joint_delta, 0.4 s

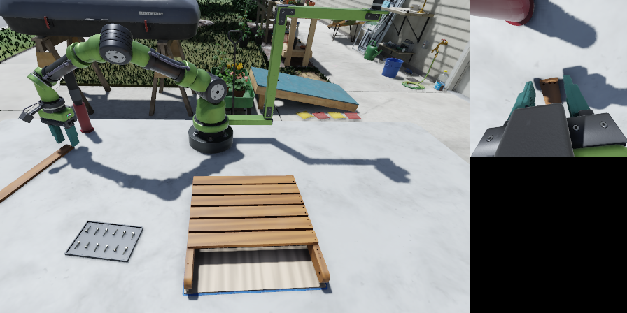R joints 57 56 -47 81 23 73 65, 42 -504 30, 0 0 -100, 30 95 0, 50. Camera 838 10 551, -80 8 -60, 7 100 5

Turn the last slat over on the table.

R494513488500518500489496
